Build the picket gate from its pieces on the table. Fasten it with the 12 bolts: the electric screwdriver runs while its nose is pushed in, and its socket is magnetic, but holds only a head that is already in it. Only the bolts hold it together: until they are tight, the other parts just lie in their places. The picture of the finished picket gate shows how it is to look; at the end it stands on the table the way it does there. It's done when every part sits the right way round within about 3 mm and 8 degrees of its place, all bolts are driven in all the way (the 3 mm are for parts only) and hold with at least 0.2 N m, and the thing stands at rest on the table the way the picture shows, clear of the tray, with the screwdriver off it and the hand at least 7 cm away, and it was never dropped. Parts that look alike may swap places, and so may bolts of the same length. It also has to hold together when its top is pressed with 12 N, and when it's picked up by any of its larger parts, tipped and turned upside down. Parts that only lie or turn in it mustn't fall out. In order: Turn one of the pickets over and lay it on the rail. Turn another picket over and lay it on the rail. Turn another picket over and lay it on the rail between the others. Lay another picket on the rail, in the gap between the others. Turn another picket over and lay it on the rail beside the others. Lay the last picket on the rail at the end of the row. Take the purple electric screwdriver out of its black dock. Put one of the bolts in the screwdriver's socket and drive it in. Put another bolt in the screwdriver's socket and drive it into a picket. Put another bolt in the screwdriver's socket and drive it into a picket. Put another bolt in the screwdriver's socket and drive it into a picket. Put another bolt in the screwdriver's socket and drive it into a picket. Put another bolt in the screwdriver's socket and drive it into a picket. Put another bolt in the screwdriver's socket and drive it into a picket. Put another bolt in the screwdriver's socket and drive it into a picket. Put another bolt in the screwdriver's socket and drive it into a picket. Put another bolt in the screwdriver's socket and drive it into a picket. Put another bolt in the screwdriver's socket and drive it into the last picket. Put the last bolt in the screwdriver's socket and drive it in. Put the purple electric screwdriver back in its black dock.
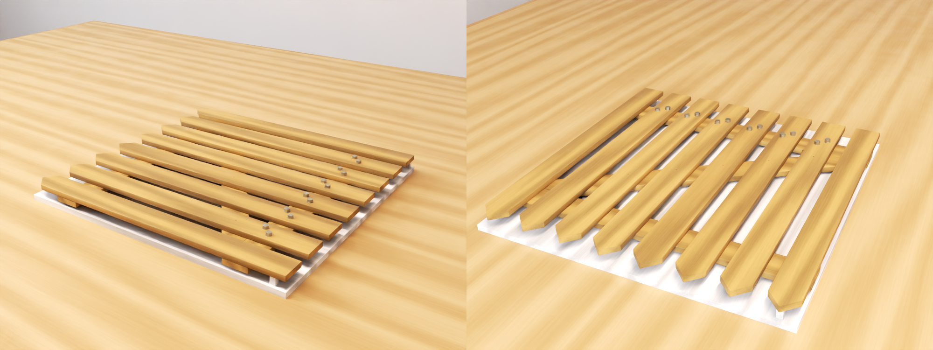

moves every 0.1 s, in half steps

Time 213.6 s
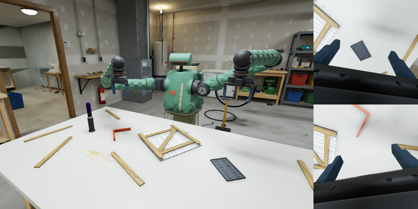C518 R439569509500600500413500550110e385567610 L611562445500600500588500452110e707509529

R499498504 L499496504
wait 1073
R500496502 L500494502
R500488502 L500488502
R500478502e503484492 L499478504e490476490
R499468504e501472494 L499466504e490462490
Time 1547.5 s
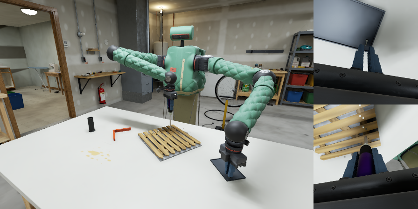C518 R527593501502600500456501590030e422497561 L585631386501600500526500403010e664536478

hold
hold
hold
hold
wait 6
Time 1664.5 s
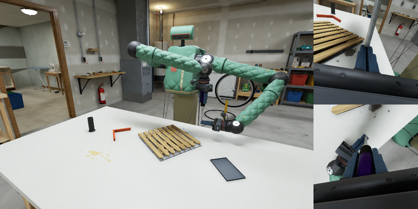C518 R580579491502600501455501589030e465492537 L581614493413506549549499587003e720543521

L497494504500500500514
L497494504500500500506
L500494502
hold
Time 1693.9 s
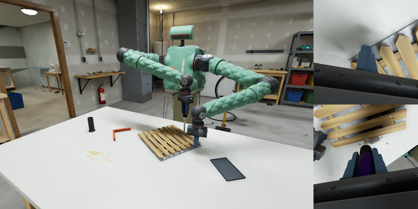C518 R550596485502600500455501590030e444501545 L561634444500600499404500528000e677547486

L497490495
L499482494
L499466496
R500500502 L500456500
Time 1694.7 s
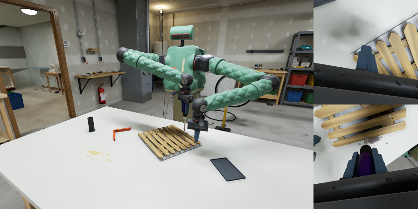C518 R550594485502600500455501589030e444501545 L561623443499600499404500528000e678543486

R500458502
R499460504
R499468504
R500476502
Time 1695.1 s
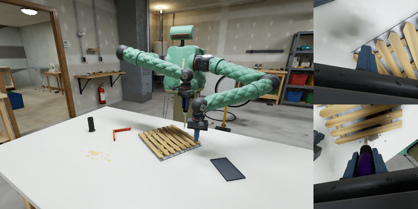C518 R550586485502600500455501589030e443497546 L560622443499600499404500528000e678543486

hold
hold
hold
R499494504
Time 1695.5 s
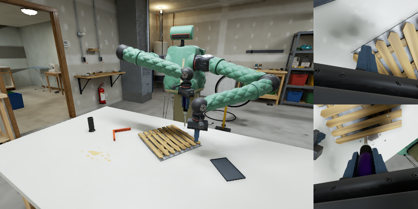C518 R550586485502600500455501589030e443496546 L560623443499600500404500528000e678543486

R499494504
hold
hold
hold
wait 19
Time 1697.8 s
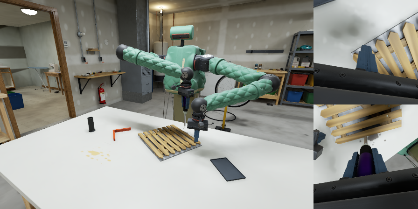C518 R550585485502600500455501589030e443496546 L560623443499600499404500528000e678543486

hold
hold
hold
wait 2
R495494505
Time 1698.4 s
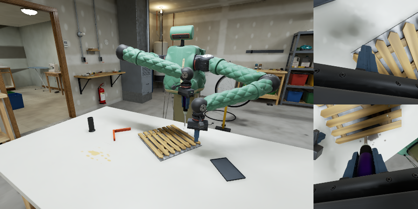C518 R550585485502600500455501589030e443496546 L560623443499600499404500528000e678543486

R488494512
R476492522e484500511
R464492534 Le489502494
R449496546
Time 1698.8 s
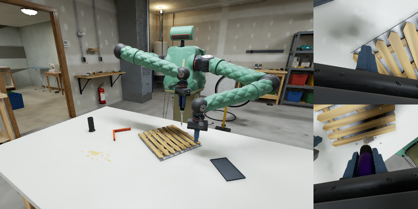C518 R544585490502600500455501590030e438494550 L560622443499600499404500528000e678543486

R438500552
R435510558
R440516554
R452524544
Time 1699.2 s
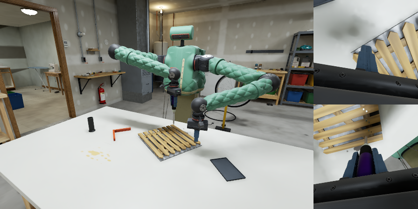C518 R531588501502600500455501589030e426495558 L560622443500600499404500528000e678542486

R466526533
R480520519 L502496502
R492514511
R499508504
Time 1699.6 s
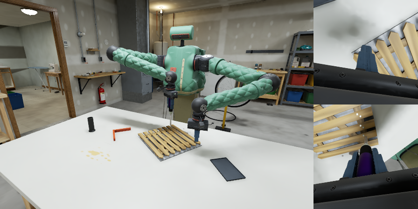C518 R528593504502600500455501589030e421497561 L561622443499600499404500528000e678542486

R500500502
hold
hold
hold
hold
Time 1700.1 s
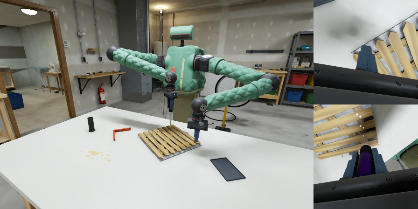C518 R528593504502600500455501590030e421498561 L560622443499600499404500528000e678542486

hold
hold
hold
hold
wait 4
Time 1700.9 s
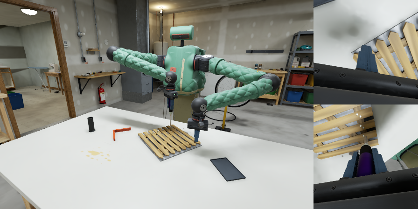C518 R528593504502600500455501589030e421498561 L561622443499600499404500528000e678542486

hold
hold
hold
hold
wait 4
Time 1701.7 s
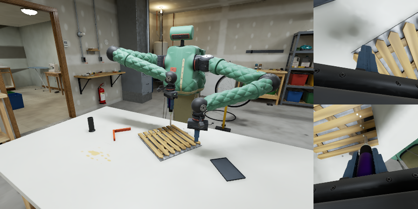C518 R528593504502600500455501589030e421498561 L561622443499600499404500528000e678542486

hold
hold
hold
hold
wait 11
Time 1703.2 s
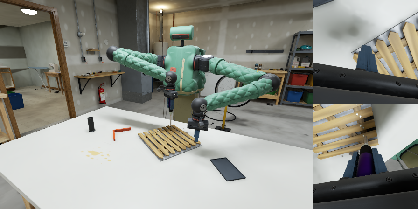C518 R528593504502600500455501589030e421498561 L561622443499600499404500528000e678542486

hold
hold
hold
hold
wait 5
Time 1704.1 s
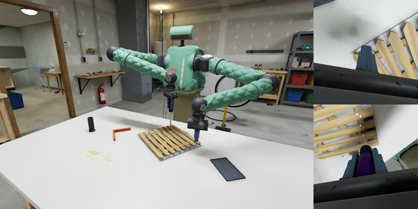C518 R528593504502600500455501589030e421498561 L561622443499600499404500528000e678542486

hold
hold
hold
hold
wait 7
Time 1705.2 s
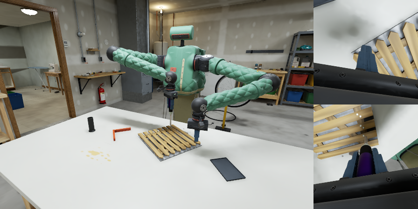C518 R528593504502600500455501589030e421498561 L561622443499600499404500528000e678542486

hold
hold
hold
hold
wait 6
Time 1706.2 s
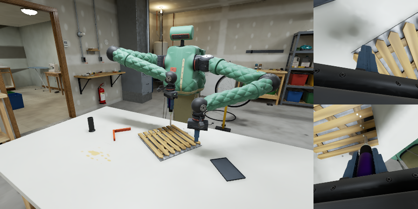C518 R528593504502600500455501589030e421498561 L561622443499600499404500528000e678542486

hold
hold
hold
hold
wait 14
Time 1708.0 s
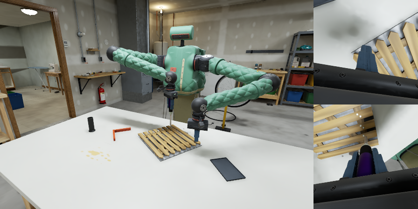C518 R528593504502600500455501589030e421498561 L561622443499600499404500528000e678542486

hold
hold
hold
hold
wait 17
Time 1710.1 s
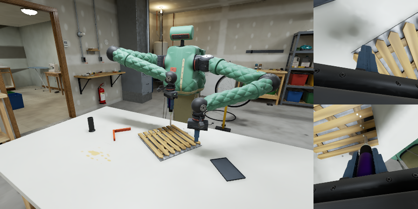C518 R528593504502600500455501589030e421498561 L561622443499600499404500528000e678542486

hold
hold
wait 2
R501498504e507504493
R505500505
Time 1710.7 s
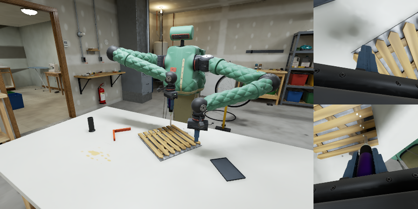C518 R528594504502600500455501589030e422497561 L560622443500600499404500528000e678542486

R507502507
R507504507
R503502505
R500500502
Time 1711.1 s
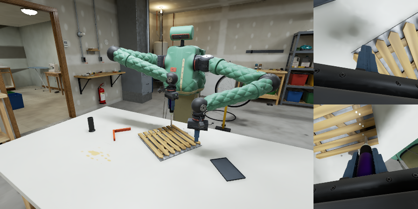C518 R529595504502600500455501589030e422498560 L561622443499600499404500528000e678542486

R498500502
R497500504
R499500504
R500502502
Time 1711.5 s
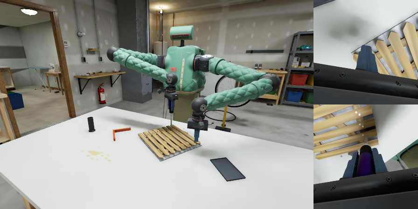C518 R529596504502600500455501589030e422499560 L560622443499600499404500528000e678542486

R500502502
R499500504
R499500504
R499500504
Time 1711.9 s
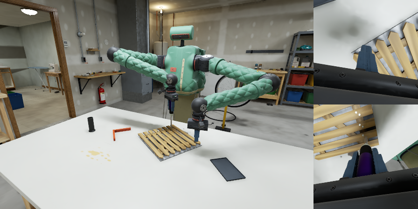C518 R529597504502600500455501589030e422499560 L561622443499600499404500528000e678542486

R500500502
R499500504
R499502504
R500496502
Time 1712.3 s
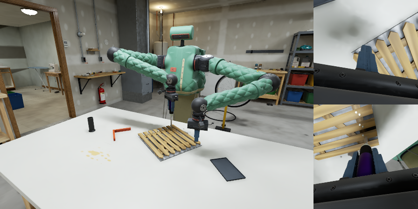C518 R529597504502600500455501589030e422499560 L561622443499600499404500528000e678542486

hold
hold
R499496504
hold
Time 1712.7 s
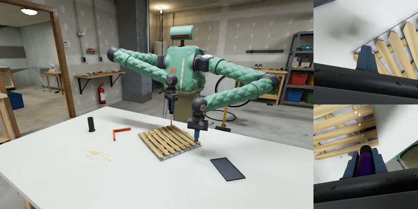C518 R529597504502600500455501589030e422499560 L560622443499600500404500528000e678542486

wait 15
R500500502
R500502502
R499504504
R499508504
R499508504
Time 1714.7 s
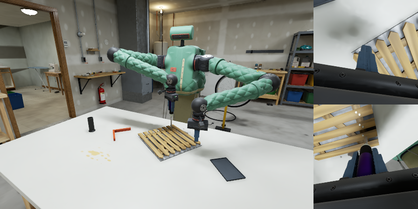C518 R529598504502600500455501589030e422500560 L561622443499600499404500528000e678542486

R500506502
R500506502
hold
hold
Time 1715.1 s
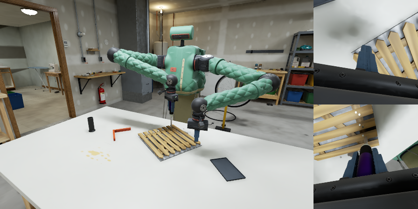C518 R529598504502600500455500589030e423500560 L561622443499600499404500528000e678542486

hold
hold
R499506504
hold
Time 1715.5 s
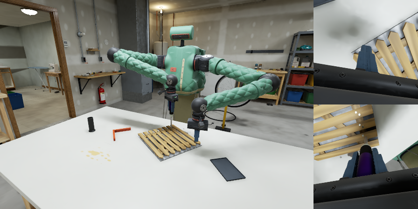C518 R529598504502600500455500589030e423500560 L561622443499600499404500528000e678542486

hold
hold
R499506504
hold
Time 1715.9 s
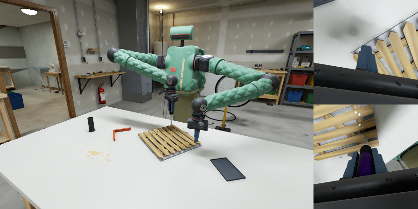C518 R529598504502600500455501589030e423500560 L561622443499600499404500528000e678542486

hold
hold
hold
hold
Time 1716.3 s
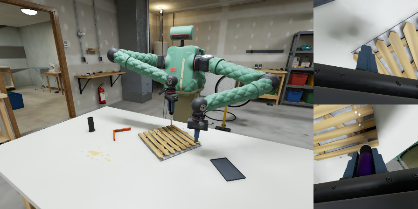C518 R529599504502600500455501589030e423501560 L561622443499600499404500528000e678542486

R499506504
hold
hold
hold
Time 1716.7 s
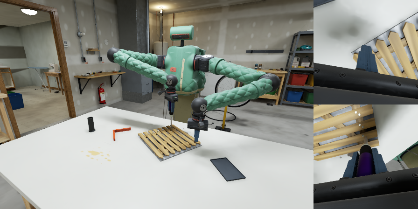C518 R529599504502600500455501589030e423501560 L561622443499600499404500528000e678542486

hold
R499506504
hold
hold
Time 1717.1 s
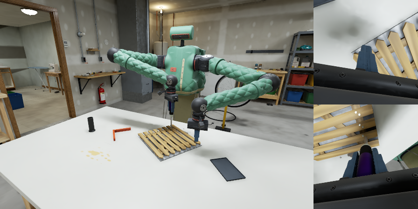C518 R529599504502600500455501589030e423501560 L561622443499600499404500528000e678542486

hold
hold
hold
R499506504
